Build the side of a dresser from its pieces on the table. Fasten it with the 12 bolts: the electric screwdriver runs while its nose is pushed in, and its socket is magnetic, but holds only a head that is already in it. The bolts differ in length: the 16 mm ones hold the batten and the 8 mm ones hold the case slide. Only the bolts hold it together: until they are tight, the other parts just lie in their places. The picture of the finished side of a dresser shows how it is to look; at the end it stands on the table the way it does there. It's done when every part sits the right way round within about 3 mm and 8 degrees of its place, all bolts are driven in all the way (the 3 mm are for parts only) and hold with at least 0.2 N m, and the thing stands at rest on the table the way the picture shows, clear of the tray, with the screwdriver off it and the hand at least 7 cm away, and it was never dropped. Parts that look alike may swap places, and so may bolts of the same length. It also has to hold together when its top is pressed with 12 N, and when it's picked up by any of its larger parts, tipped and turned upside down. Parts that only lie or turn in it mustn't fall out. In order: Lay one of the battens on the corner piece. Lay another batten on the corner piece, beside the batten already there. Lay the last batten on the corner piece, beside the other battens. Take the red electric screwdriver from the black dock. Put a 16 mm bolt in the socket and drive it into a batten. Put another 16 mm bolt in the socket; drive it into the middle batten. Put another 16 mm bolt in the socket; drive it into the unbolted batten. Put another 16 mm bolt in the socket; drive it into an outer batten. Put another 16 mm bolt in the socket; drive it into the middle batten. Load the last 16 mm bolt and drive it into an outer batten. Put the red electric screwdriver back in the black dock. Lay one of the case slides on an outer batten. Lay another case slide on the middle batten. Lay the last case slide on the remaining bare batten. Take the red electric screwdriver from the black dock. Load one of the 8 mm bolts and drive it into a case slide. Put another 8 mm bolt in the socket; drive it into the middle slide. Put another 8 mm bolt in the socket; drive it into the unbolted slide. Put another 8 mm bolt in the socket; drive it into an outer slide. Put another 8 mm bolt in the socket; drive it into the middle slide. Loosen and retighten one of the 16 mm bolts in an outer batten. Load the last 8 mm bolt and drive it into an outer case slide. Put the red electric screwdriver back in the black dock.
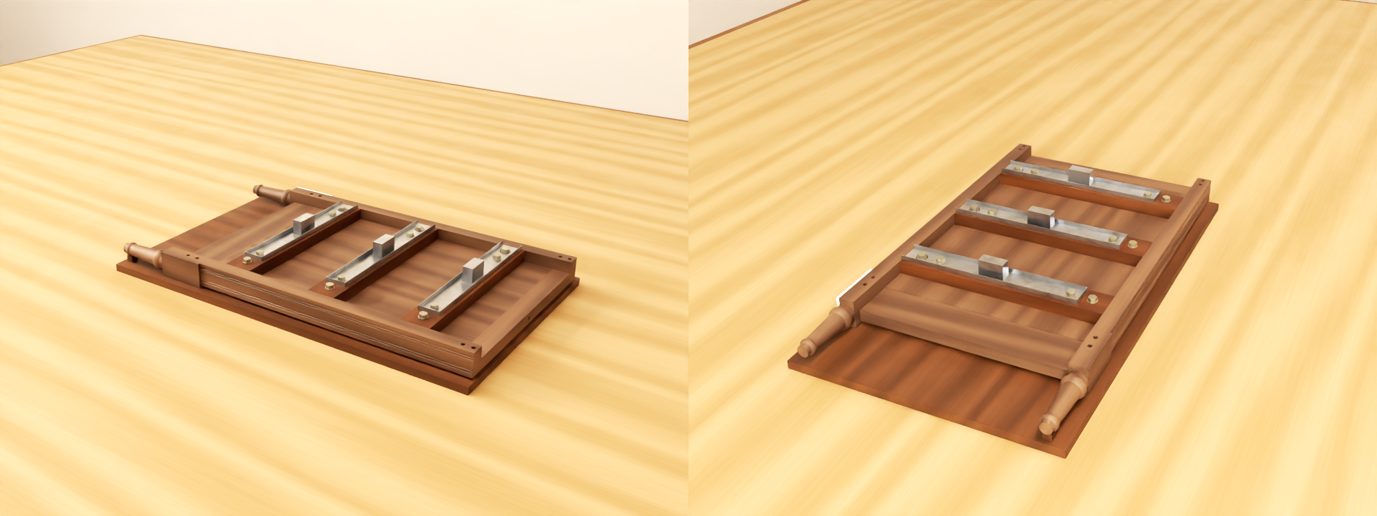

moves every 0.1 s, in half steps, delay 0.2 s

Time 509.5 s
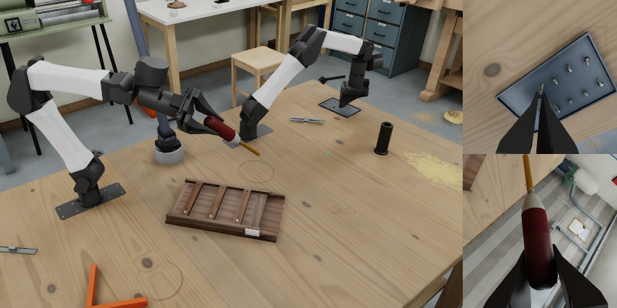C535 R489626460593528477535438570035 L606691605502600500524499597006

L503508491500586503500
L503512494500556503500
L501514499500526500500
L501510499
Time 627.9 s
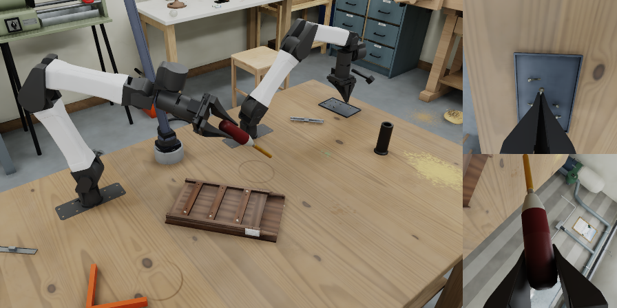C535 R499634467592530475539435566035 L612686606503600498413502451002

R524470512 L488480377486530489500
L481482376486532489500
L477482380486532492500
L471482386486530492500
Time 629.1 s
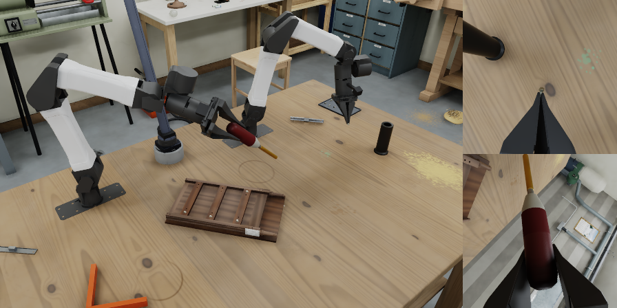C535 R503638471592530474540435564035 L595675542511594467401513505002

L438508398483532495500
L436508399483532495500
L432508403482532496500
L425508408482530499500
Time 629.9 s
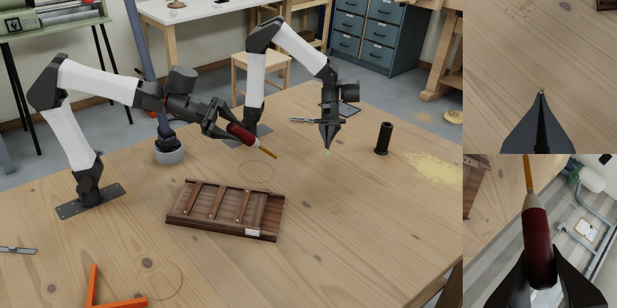C535 R503638471592530474540435564035 L569677506498583445412525540002

L390502446482534505500
L393500455483532503500
L402492463486528503500
L419486472489524503500
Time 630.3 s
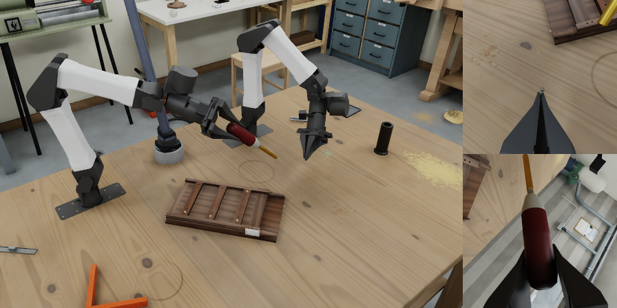C535 R503638471592530474540435564035 L549678494484576437422529556002

L436482477492516503500
L457480484494510503500
L476482488
L489488495
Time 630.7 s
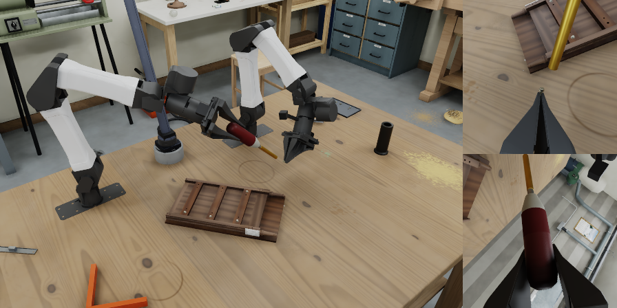C535 R503638471592530474540435564035 L534675489474571435430532564002

hold
hold
hold
hold
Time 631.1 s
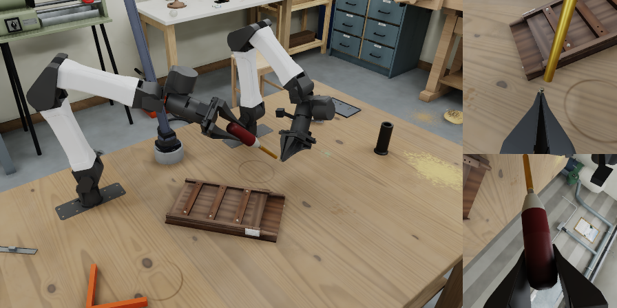C535 R503638471592530474539435564035 L533673488473571435431532564002

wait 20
R514462500
hold
hold
hold
hold
hold
hold
hold
hold
hold
hold
hold
hold
hold
hold
hold
hold
hold
L496496499497500503500
L491492497494502506500
L490492496496502507500
L489492497
L490494499
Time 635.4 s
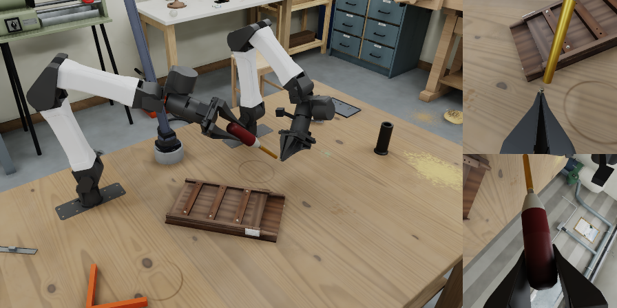C535 R503638471592530474539435564035 L532673488471569434430532564002

L490496499
L491496497
L494496497
L497496500
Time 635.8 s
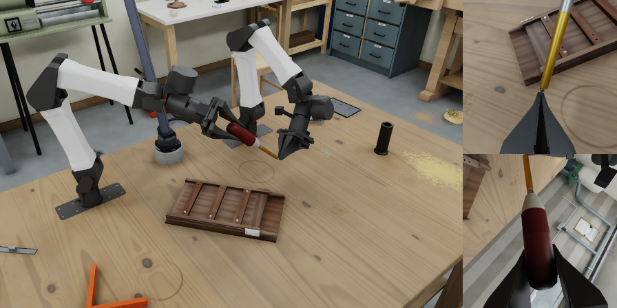C535 R503638471592530474539435564035 L530672488470568433430532564002

hold
L497494500
L499496496
L499494496
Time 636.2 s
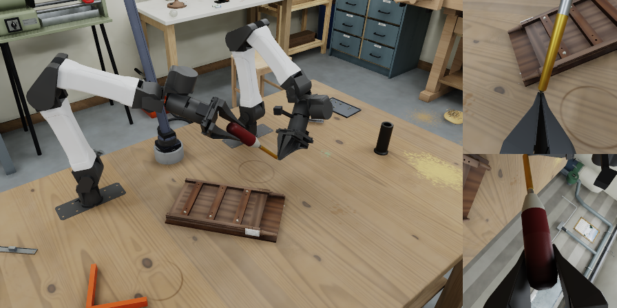C535 R503638471592530474539435564035 L530671488470569434430532564002

L497492500
L496492501492494500500
L496494499484488496500
L496496499490494499500
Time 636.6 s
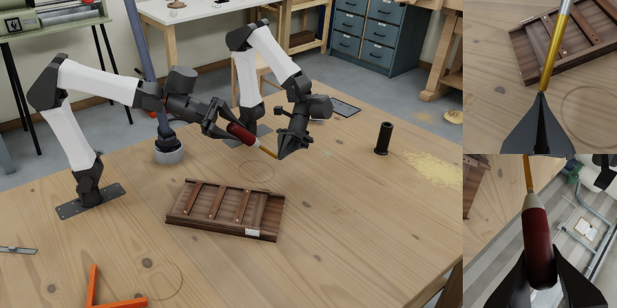C535 R503638471592530474539434564035 L530671488471569434430531564002

L497498500504506504500
L496496501514518508500
L496496501517522511500
L494496500509512506500
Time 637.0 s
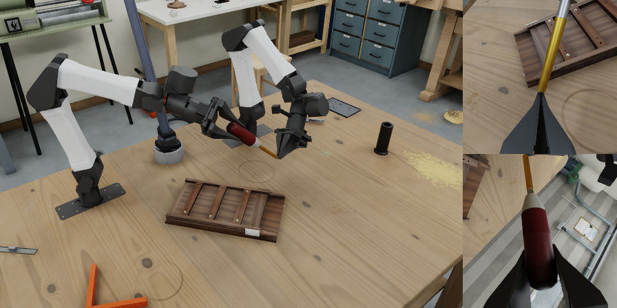C535 R503638471592530474539434564035 L530671487473567430429535561002

L496498499494496500500
L497498500489490497500
hold
hold
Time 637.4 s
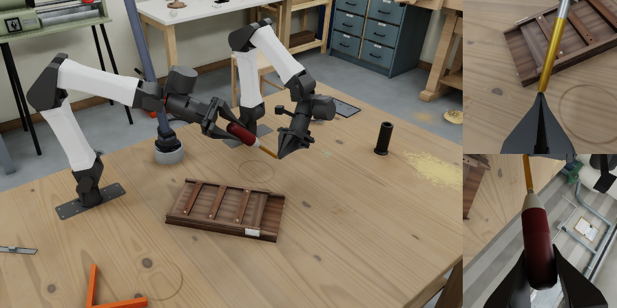C535 R503638471592530474539434564035 L530671487467570437432529567001

hold
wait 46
L496496499499500501509
hold
L497498500
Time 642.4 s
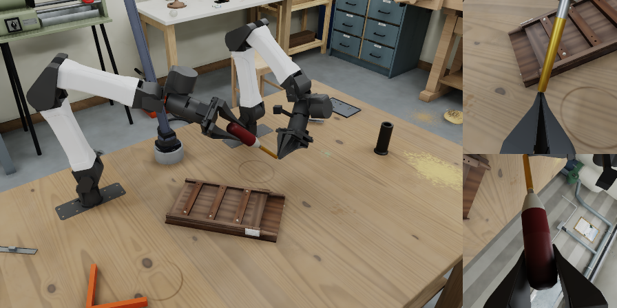C535 R503638471592530474540434564035 L530671488470569434431532564002

L500496503
L501494504
R514462503504500484500 L506492508501502501500
R514462503503500486500 L512492514504504501503
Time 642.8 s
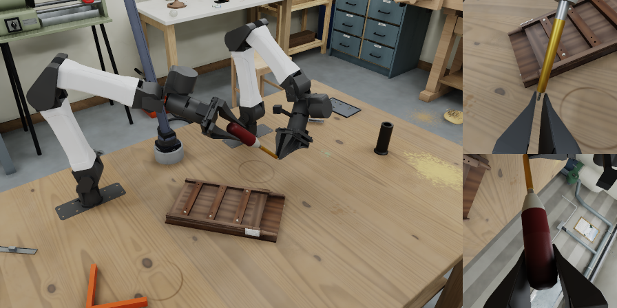C535 R503638471592530474539434564035 L529670488470568433430532564011

R513462507494494492500 L507492507506508503500
R510464510486488500500 L500494494509514506497
R504468515476476510500 L485498472513520507500
R500470523466468520500 L471506450517524508497
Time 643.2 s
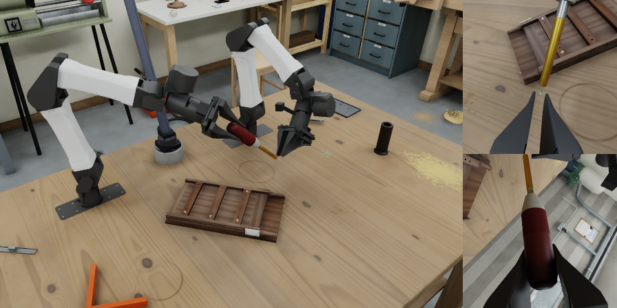C535 R503638471592531475540437566035 L531669489468570436432530567014

R492470528459458525500 L451514433520528508500
R483468529458454526500 L434524425523530505500
R475466526459450525500 L423528428524530504500
R471466522461448523500 L416532432523528502497
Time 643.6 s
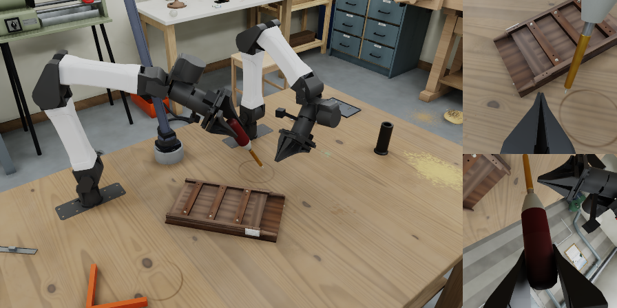C535 R500637475587546485535461585035 L526670481456573449441520579001

R472470515468452519500 L419538443521524501500
R479478507475460515500 L423546453518522498500
R490488502482470507500 L439548466516518498500
R504498496489480500500 L459544479510512498500
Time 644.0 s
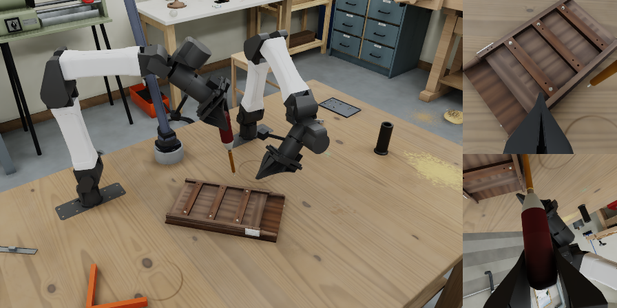C535 R492635478577564498510491599035 L511676468446579469457506590000

R513502493 L479534490
R517500491 L490526496
R518498493 L499516499
R518492495
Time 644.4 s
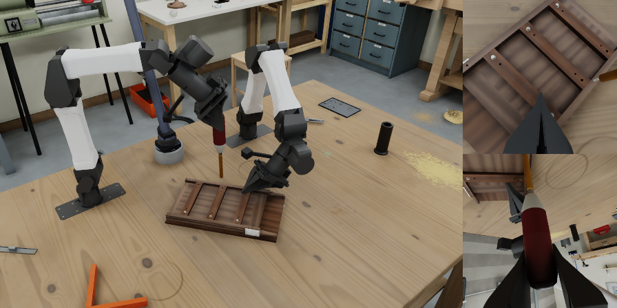C535 R489637478571570503495500600035 L502684463445581480465500594000

R516488498
hold
hold
hold
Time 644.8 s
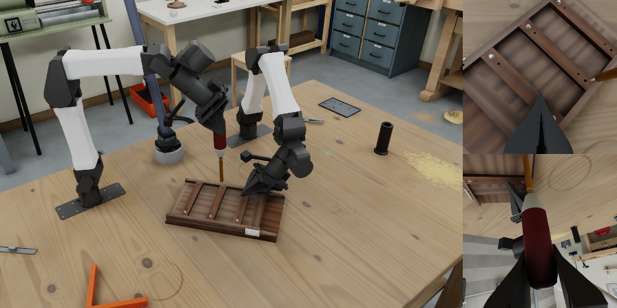C535 R489639477571570503495500600035 L502685463445581480465500594000

hold
hold
hold
hold
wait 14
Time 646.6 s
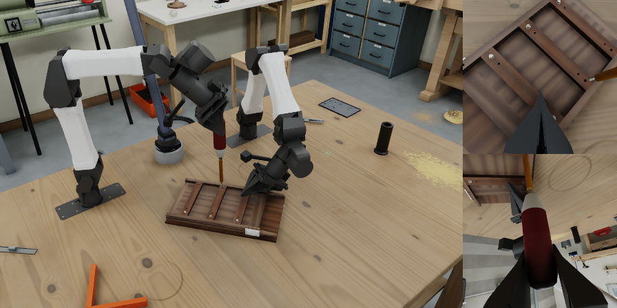C535 R489640477571570503495500600035 L502685463445581480465500594000

hold
hold
hold
hold
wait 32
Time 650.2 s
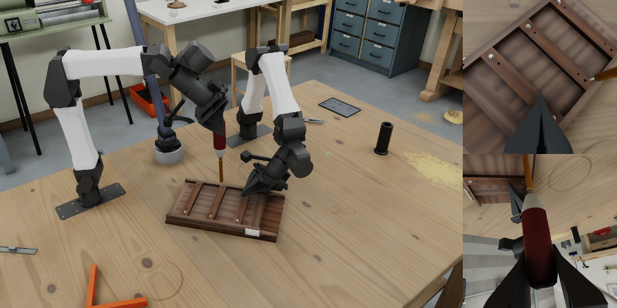C535 R489640477571570503495500600035 L502685463445581480465500594000

hold
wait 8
R518484498
R520488494
R520490494
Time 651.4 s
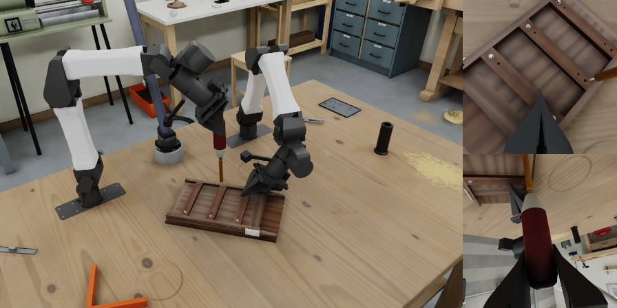C535 R489640477571571503495500600035 L502685463445581480465500594000

hold
R517488500
R516490501
R516490501
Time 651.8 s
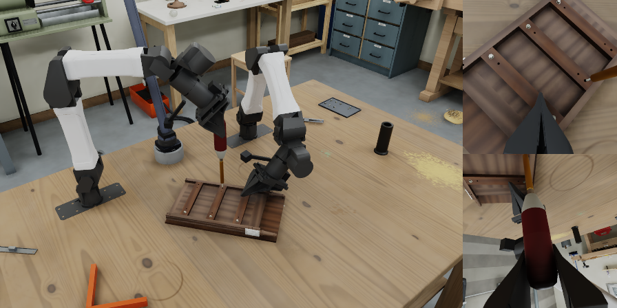C535 R490640476571570503496500600035 L502685463445581480465500594000

R516488501
R517486503
hold
hold
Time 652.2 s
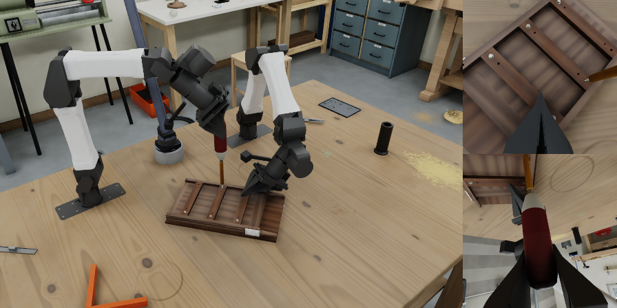C535 R490641476571570503496500600035 L502685463445581480465500594000

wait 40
R516484501
R516486501
R517486500
hold
hold
hold
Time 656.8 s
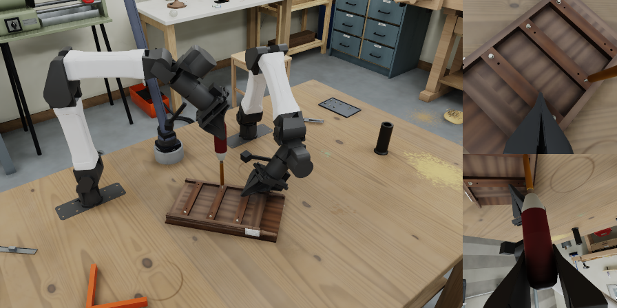C535 R490642476571571503496500600035 L502686463445581480465500594000

R517484500
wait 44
R516486501
R516488501
R514488500
R514488500
hold
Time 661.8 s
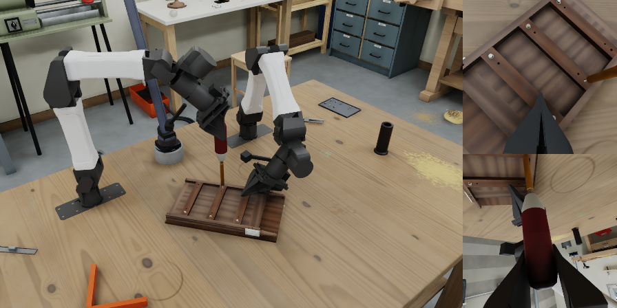C535 R490643476571571503496500600035 L502686463445581480465500594000

R516486501
R514486500
R513488501
R513490501500500492500
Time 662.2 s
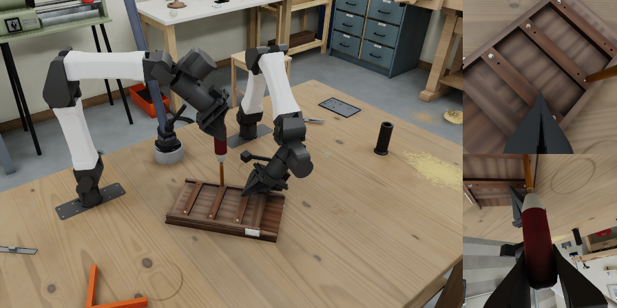C535 R490643476571571503496500600035 L502686463445581480465500594000

R511492500500500494500
R510492498
R508494500499498496500
hold
R507494498
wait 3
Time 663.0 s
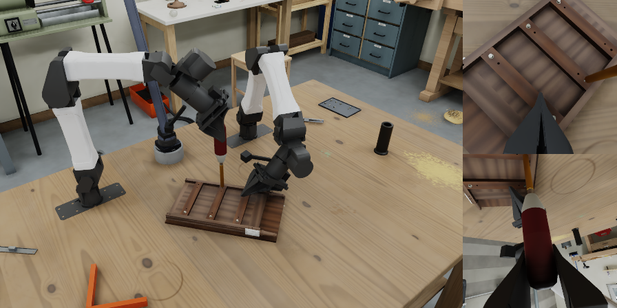C535 R490644476571570503496500600035 L502686463445581480465500594000

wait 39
R506496500500500497500 L501504499
R504498499 L503506497
R501502499500500500500 L504508499501498499500
R497508497499500504500 L504510499
R493512499 L504512501501498499500
